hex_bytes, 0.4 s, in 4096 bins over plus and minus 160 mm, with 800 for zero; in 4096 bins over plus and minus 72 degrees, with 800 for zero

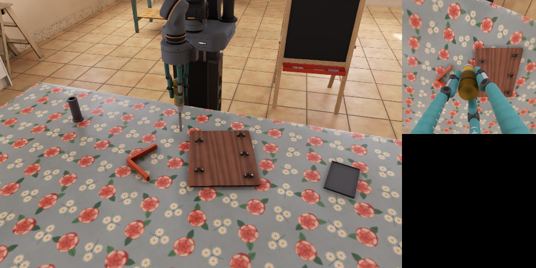R -86 552 960, -1 100 1, 74 0 68, 40. Base. Camera 766, -1 60 80, 100 1 0

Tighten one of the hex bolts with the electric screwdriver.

5E2943879800800800C31800800800
